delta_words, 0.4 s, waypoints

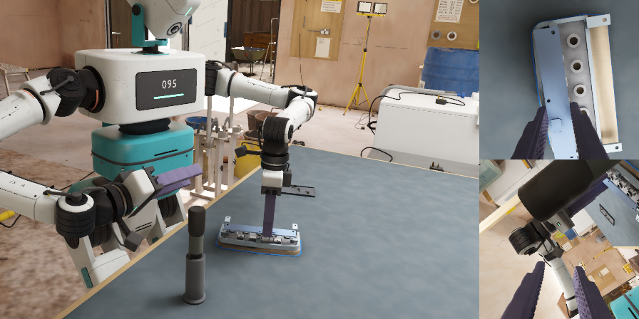R -87 330 831, 65 -2 76, -53 71 47, 39. L 103 509 953, 0 100 -1, 12 1 99, 30. Base. Camera 566, 2 33 95, 100 -6 0

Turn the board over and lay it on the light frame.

L left 1 down 18 tipnear 1 close 3
